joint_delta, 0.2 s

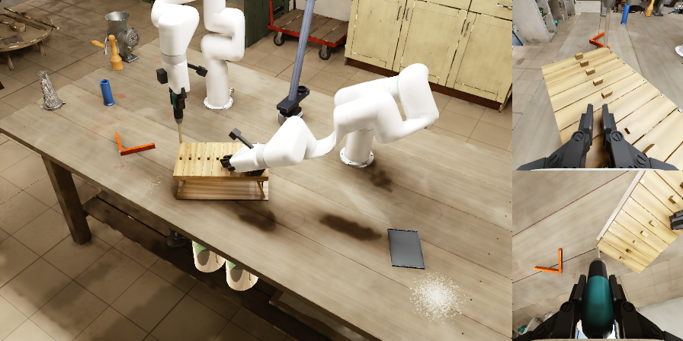R joints 19 -6 4 113 -2 73 -132, 475 -160 292, 2 -3 -100, 41 91 -2, 31. L joints -61 54 81 139 26 15 -104, 486 53 140, 6 -87 -49, -100 -6 0, 12. Camera 1419 793 1126, -63 -42 -65, -56 83 0

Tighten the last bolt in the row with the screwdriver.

R500502500510501496500469 L504498494501500498501501
